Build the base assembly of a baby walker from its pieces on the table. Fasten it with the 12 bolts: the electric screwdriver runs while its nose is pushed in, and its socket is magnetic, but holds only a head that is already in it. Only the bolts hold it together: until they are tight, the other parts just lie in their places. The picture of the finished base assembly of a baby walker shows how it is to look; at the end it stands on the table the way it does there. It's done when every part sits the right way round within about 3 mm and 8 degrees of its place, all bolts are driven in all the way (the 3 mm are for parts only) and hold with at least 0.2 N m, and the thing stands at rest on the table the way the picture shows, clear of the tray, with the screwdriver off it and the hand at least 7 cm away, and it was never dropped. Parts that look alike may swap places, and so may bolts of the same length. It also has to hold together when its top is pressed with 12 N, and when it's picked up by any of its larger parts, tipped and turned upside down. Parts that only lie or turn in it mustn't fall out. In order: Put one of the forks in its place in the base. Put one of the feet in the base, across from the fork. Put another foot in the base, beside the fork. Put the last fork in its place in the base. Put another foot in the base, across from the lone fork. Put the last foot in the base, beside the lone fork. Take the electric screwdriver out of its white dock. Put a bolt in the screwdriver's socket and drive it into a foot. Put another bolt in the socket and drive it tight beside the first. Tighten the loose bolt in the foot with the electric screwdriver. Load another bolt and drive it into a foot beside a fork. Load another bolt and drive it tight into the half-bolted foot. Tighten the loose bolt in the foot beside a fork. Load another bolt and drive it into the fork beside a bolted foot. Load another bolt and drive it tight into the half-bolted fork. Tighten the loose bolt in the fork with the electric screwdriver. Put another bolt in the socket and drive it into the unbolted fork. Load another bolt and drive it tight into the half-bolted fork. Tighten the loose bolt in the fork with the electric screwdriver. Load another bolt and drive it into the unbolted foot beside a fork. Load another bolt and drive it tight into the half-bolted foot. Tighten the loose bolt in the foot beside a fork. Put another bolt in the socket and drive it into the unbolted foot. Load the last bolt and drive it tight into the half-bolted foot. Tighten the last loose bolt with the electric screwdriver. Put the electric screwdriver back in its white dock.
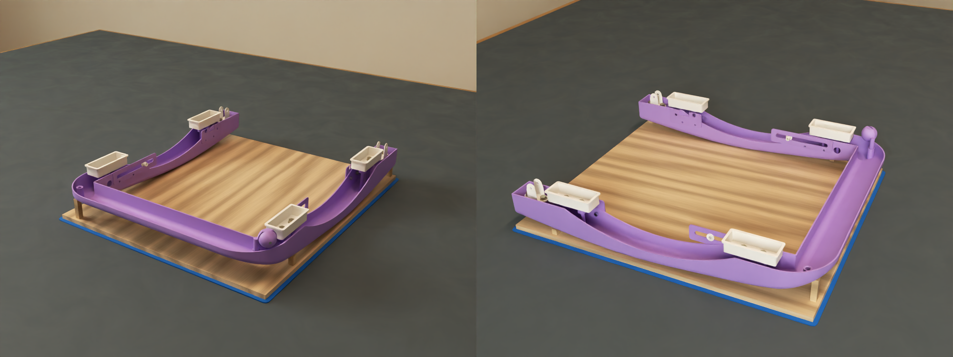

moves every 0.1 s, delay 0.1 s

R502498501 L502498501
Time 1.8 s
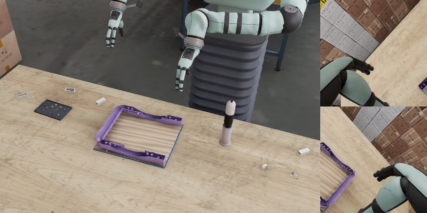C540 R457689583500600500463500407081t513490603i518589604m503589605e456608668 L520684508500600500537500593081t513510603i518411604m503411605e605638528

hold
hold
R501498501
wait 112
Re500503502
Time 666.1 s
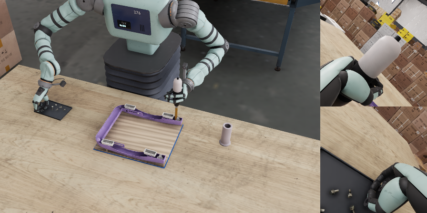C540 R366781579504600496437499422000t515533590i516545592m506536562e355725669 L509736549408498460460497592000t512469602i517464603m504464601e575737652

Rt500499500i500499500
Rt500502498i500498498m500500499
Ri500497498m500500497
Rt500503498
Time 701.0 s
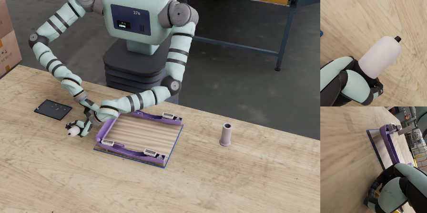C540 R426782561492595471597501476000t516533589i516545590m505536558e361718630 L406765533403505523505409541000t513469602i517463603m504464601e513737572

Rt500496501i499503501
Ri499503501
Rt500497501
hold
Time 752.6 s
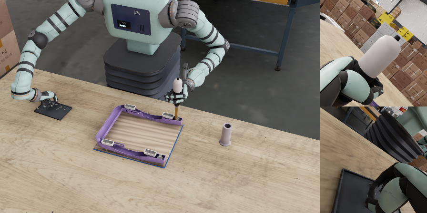C540 R375779585508599513581486557000t515532590i516542592m506537555e359717632 L509736549408499461461497592000t513469602i517463603m504464601e575736652

hold
hold
Lt506483493
hold
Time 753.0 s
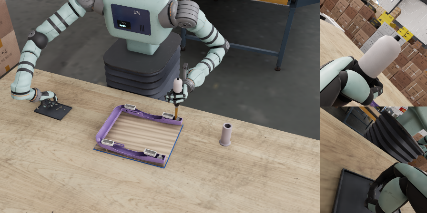C540 R375779585508599513581486557000t515532590i516542592m506537555e359717632 L509736549408499461461497592000t513468602i517463603m503464601e575736652

hold
hold
hold
hold
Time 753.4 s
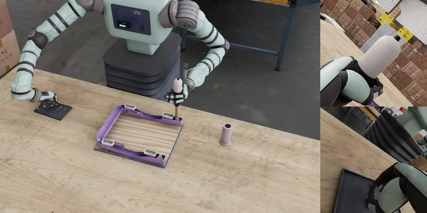C540 R375779585508599513581486557000t515532590i516542592m506537555e359717632 L509736549408499461461497592000t513468602i517463603m503464601e575736652

hold
hold
hold
hold
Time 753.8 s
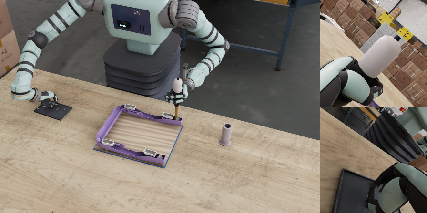C540 R375779585508599513581486557000t515532590i516542592m506537555e359717632 L509736549408499461461497592000t513468602i517463603m503464601e575736652

hold
hold
hold
hold
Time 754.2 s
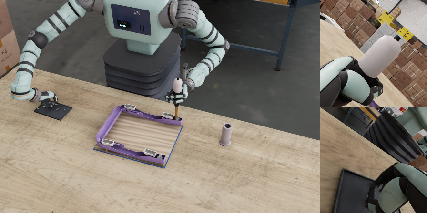C540 R375779585508599513581486557000t515532590i516542592m506537555e359717632 L509736549408499461461497592000t513468602i517463603m503464601e575736652

hold
hold
Rt500505498i501495497
Rt501509495i502492494
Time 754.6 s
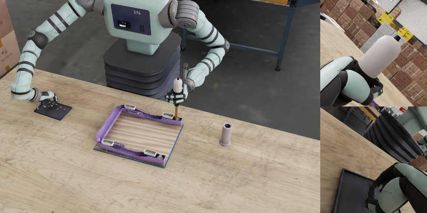C540 R375779585508599513581486557000t515532590i516542592m506537555e359717632 L509736549408499461461497592000t513468602i517463603m503464601e575736652

R500498501t502512493i503489492m500500499
R500497501
R500497501t502513493m500500498
R500496501
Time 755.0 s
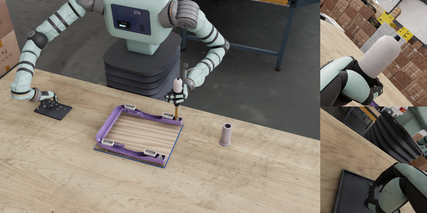C540 R375778585508599512581486557000t515532590i516543592m506537554e359717632 L509736549408499461461497592000t513468602i517463603m503464601e575736652

R501495501i503488491
R501495501
R501495501
R501496501
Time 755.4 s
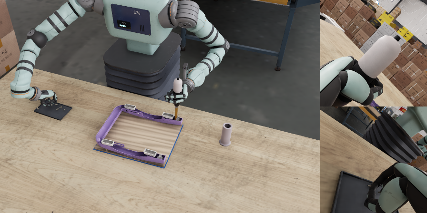C540 R375777585508599512581486557000t514532590i516543592m506537553e358716632 L509736549408499461461497592000t513468602i517463603m503464601e575736652

R501497500
Li498521486
R500498501
hold
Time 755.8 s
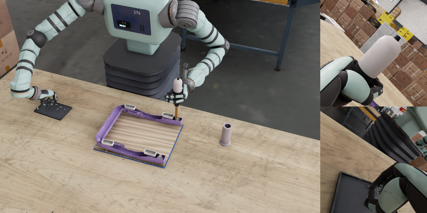C540 R375776585508599513581486557000t514532590i516543592m506537553e358716632 L509736549408499461461497592000t513468602i517463603m503464601e575736652

hold
hold
hold
hold
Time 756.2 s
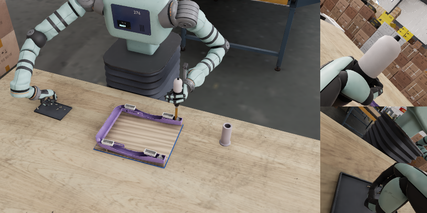C540 R375776585508599513581486557000t514532590i516543592m506537553e358716633 L509736549408499461461497592000t513468602i517463603m503464601e575736652

hold
hold
hold
hold
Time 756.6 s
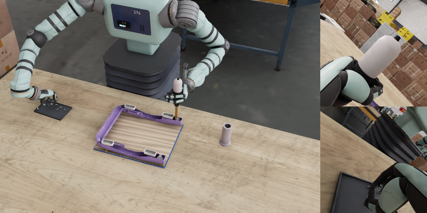C540 R375776585508599513581486557000t514532590i516543592m506537553e358716633 L509736549408499461461497592000t513468602i517463603m503464601e575736652

hold
hold
hold
hold
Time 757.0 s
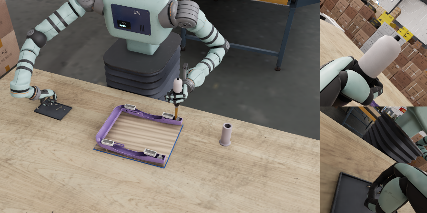C540 R375776585508599513581486557000t514532590i516543592m506537553e358716633 L509736549408499461461497592000t513468602i517463603m503464601e575736652

hold
hold
hold
hold
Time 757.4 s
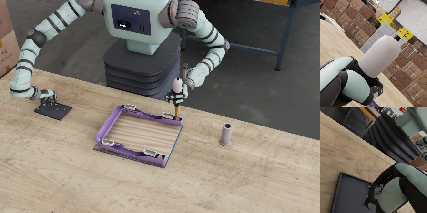C540 R375776585508599513581486557000t514532590i516543592m506537553e358716633 L509736549408499461461497592000t513468602i517463603m503464601e575736652

hold
hold
hold
hold
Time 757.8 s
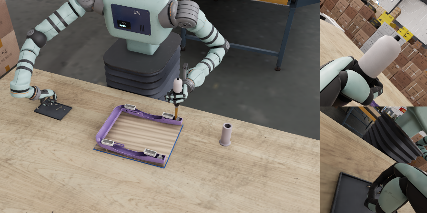C540 R375776585508599513581486557000t514532590i516543592m506537553e358716633 L509736549408499461461497592000t513468602i517463603m503464601e575736652

hold
R501498500
R501497500 L501498500
R503496500499501500500 L501495500
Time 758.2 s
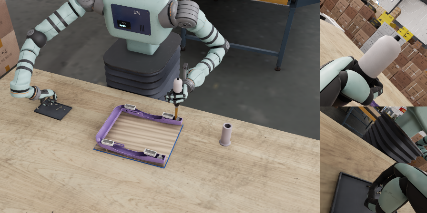C540 R375776585508599513581486557000t514532590i516543592m506537553e358716632 L509736549408499461461497592000t513468602i517463603m503464601e575736652

R507495498498503500500 L500492501
R510493496497506500500 L499488502500500500500
R514493495497508501500 L498487502
R517494494496510501500 L493487500502501499500e509498488
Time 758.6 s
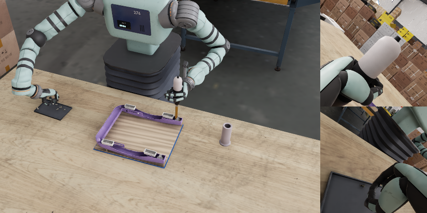C540 R379774583508599508585489551000t514532590i516543592m506537553e357716635 L509733549408499461461497592000t512468602i517463603m503464601e576736651

R519494492495511501500 L485487497504502499500
R520495492495511501500 L475487495507504499500
R520497492494511500500 L465487492511505499500
R520499492494511500500 L458488490513506500500t507483494
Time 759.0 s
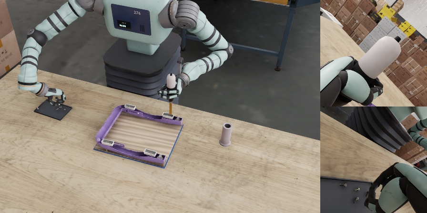C540 R387772579507600501592494539000t514533590i516543592m506537553e357718637 L500728547406502465465489593000t512468602i517463603m503464601e579737642

R520500492495511500500 L454490490514507500500
R521500492495511500500 L452495490515507499500
R521499492494511501500 L452501491515507499500
R521500493494511501500 L452505492514508499500e468510450
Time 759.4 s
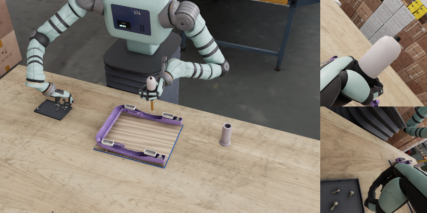C540 R396773575505600492597497523000t514533590i516543592m506537553e358722640 L479727542403507475474469591000t513469602i517463603m503464601e572745618

R521500493495511501500 L452507491514508499500
R520500493495511501500 L452508490515507499500
R520501492494511500500 L451510489515507499500e461501460
R520502492494511500500 L450511489515507499500
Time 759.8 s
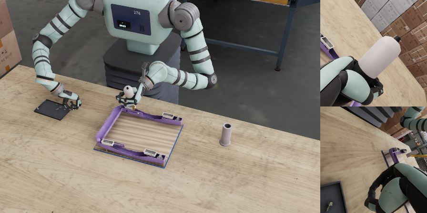C540 R406774570501598482600500504000t514533590i516543592m506537553e361728643 L455732537401511490485448584000t513469602i517463603m503464601e551749594

R519503493495511501500 L451511489515507500500
R519505493495510501500 L452511490515507500500
R520506493494510501500e515516503 L453512490514507499500e463489471
R519506493495510501500 L455514490514506499500
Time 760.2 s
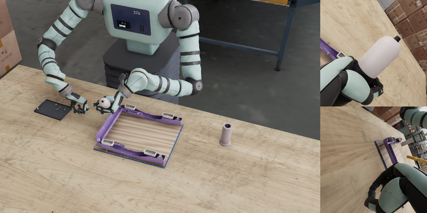C540 R413776567496597476599501490000t514533590i516543592m506537553e364731644 L435737533401512501493432573000t513469602i517463603m503464601e538747585

R516506494496509501500 L457518490514506500500
R513506496496506501500 L458523491513506500500t507482492
R508506498497504500500 L458527491512506499500
R505505500 L459527492512505500500e464480483
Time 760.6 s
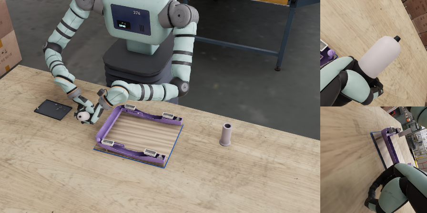C540 R419779564492595471598501478000t514533590i516543592m506537553e370737645 L415747529401510514500419558000t513469602i517463603m503464601e522742576

R502504500 L462527494511505500500t506483493e468473478
R500502501 L470523496509504499500e471475483
R500501501t502512493 L480518499507502499500
L489513504504501499500
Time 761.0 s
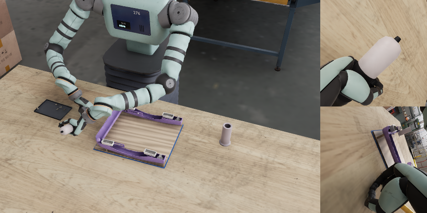C540 R419781563492595471597501477000t514533590i516543592m506537553e371739646 L400759527403507523504411545000t512468602i517463603m503464601e507732568

L495508507502500499500
L499505506
R500502501 L502502504t507483493
L502500503
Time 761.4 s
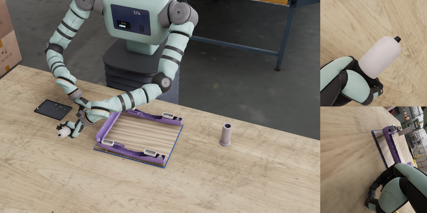C540 R419781563492595471597501477000t514533590i516543592m506537553e371739646 L398763529403506524504409542000t512468602i517463603m503464601e503732570

hold
hold
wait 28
L501498502
L501499505
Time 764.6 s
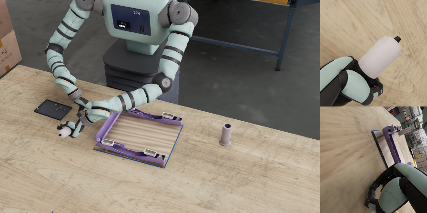C540 R419781563492595471597501477000t514533590i516543592m506537553e371739646 L398763529403506523504409542000t513468602i517463603m503464601e503732570

L501500508
L501500510
L502501509
R500500502 L502500507
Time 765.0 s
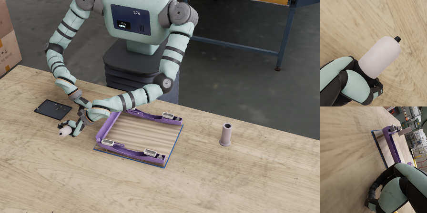C540 R419781563492595471597501477000t514533590i516543592m506537553e371739646 L398764532403506523504409542000t513468602i517463603m503464601e505734571

L501499504
L501499503
L502499504
L503499505
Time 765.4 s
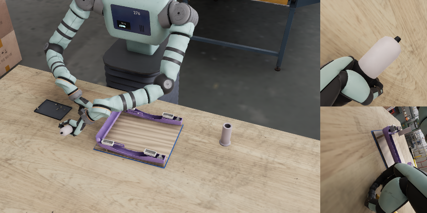C540 R419781564492595471597501477000t514533590i516543592m506537553e371739646 L398765534403506523504409542000t513468602i517463603m503464601e506735572

L502499505
L502499505
Ri503489492 L502500506
L502500506
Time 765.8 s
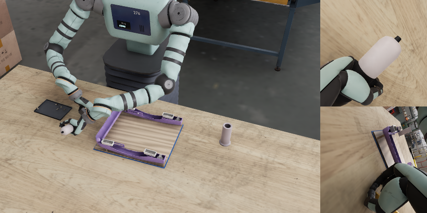C540 R419781564492595471597501477000t515533590i516543592m506537553e371739646 L399765535403507524504409542000t513468602i517463603m503464601e507736572

L502500506
L502500505
hold
R500502499
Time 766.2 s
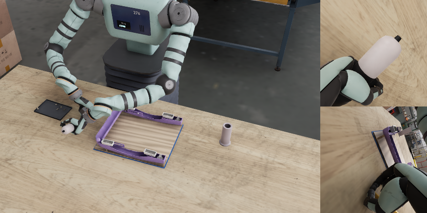C540 R420781564492595471597501477000t516533590i516543592m506537553e371739646 L399765537403507524504409542000t513468602i517463603m503464601e507737573

hold
R499501499 L502499502
L501499501
Rt499512493 L500499500
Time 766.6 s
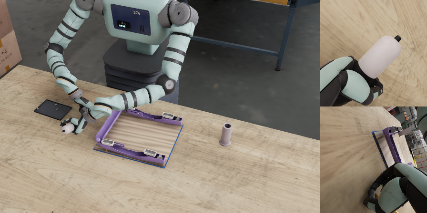C540 R420781564492595471597501477000t516533590i516542591m506537553e371739646 L400765537403507524504409542000t513468602i517463603m503464601e508737573

L500498500
L500498500
Ri502489494 L500499500
hold
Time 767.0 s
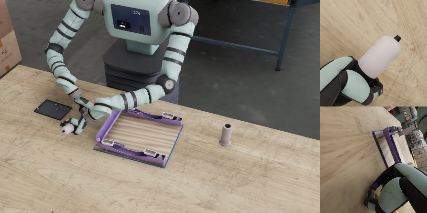C540 R420781564492595471597501477000t516533590i516542591m506537553e371739646 L399765536403507524504409542000t513468602i517463603m503464601e507736573

hold
hold
hold
hold
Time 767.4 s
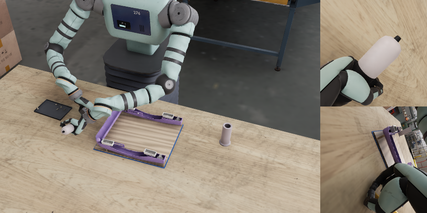C540 R420781564492595471597501477000t516533590i516542591m506537553e371739646 L399765536403506524504409542000t513468602i517463603m503464601e507736573

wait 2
Rt500511494i502491495 L501498501
Rt500505498i501496498
Rt500499500i501500500
Ri500501500
Rt499498500i499502501
Rt499497500i499503501
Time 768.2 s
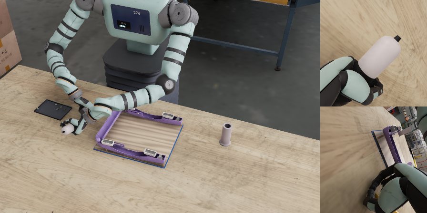C540 R419781564492595471597501477000t516532590i517542590m506537553e371739646 L399765536403506524504409542000t513468602i517463603m503464601e507736573

Rt499494501i499506501
Rt499493501i499509501m500499504
Rt499493501i498510502m500499506
Rt499494501i498509502m500499507
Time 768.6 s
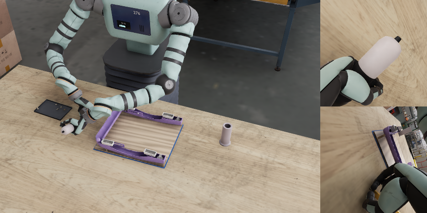C540 R419782564492595471597501477002t515528589i516547590m506537555e371739646 L399765536403506524504409542000t513468602i517463603m503464601e507737573

Rt499497501i498506502m500500506
Ri499501501
Rt500503500i500497500m500501500
Rt500503499m500500497
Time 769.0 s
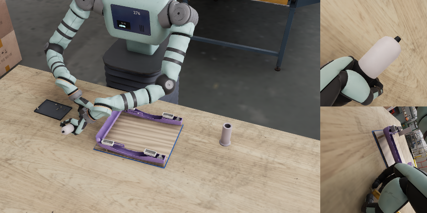C540 R419781564492595471597501477007t514525590i515551590m506536562e371739646 L399765536403506524504409542000t513468602i517463603m503464601e507737573

hold
R501499501i500498500m500500497
R501497502t500501500m500500497
R501495503t500501500i500498500
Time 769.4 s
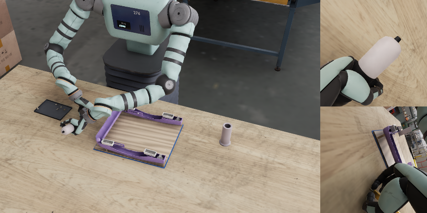C540 R419781564492595471597501477002t515527589i515548590m506536558e371739646 L399765536403506523504409542000t513468602i517463603m503464601e507737573

R501492503t500502500m500500498
R503489504t500501501i499503501m500500503
R507487504
R511486504
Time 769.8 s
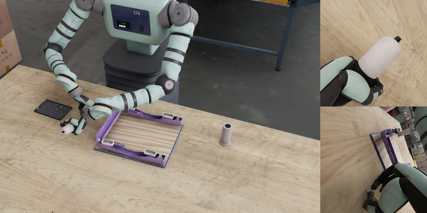C540 R420778565492595471597501477001t515529590i515549591m506536558e370738646 L399765536403506523504409542000t513468602i517463603m503464601e507737573

R513485504i500501501m500500502
R511487503m500500502
R508491502
R505494502m499500502
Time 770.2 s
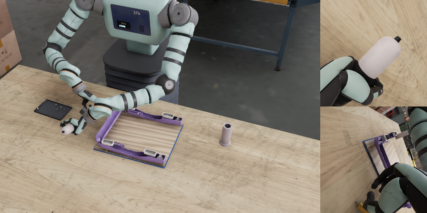C540 R425773566492595471597501477002t515529590i515551592m506536561e370737645 L399765536403506523504409542000t513468602i517463603m503464601e507737573

hold
hold
hold
hold
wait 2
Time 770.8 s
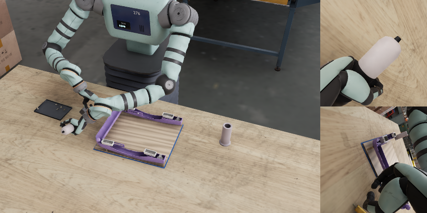C540 R425772566492595471597501477002t515529590i515551592m505536562e370737644 L399765536403506523504409542000t513468602i517463603m503464601e507737573

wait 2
L500496499
L500495498
L499494497
L498493496
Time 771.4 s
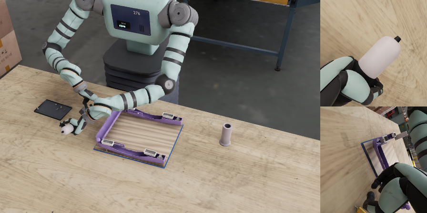C540 R425772566492595471597501477002t515529590i515551592m505536562e370737644 L399765535403506523504409542000t513468602i517463603m503464601e507736573

L494493497
L492494499
L493494500
L495495501
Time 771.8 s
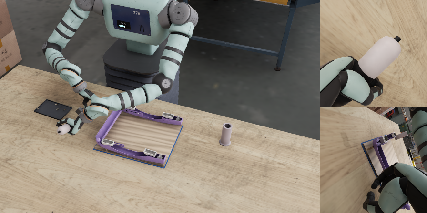C540 R425772566492595471597501477002t515529590i515551592m505536562e370737644 L396763534403506524504409542000t513468602i517463603m503464601e504734572

L498497501
hold
hold
hold
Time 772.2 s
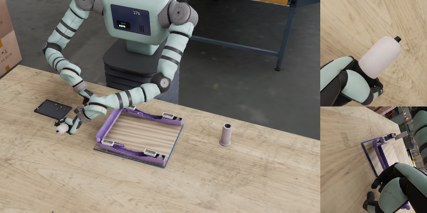C540 R425772566492595471597501477002t515529590i515551592m505536562e370737644 L395762534403506523504409542000t513468602i517463603m503464601e502733571

hold
hold
hold
hold
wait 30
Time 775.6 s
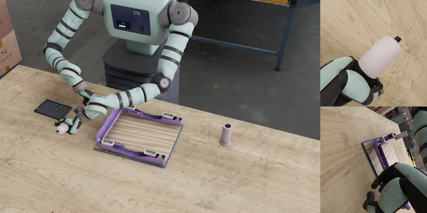C540 R425772566492595471597501477002t515529590i515551592m505536562e370737644 L395762534403506523504409542000t513468602i517463603m503464601e502733571

hold
hold
hold
hold
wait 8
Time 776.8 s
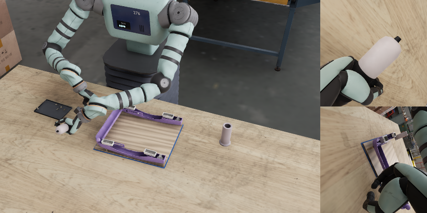C540 R425772566492595471597501477002t515529590i515551592m505536562e370737644 L395762534403506523504409542000t513468602i517463603m503464601e502733571

hold
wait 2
Re490487493
R502498500e477471485
Re474462481
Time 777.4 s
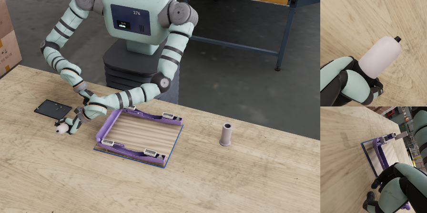C540 R426772566492595471597501477002t515529590i515551592m505536562e368735643 L395762534403506523504409542000t513468602i517463603m503464601e502733571

R500499501e477459480
R500498501500500500500e482458479
Re486459477
Re491460477
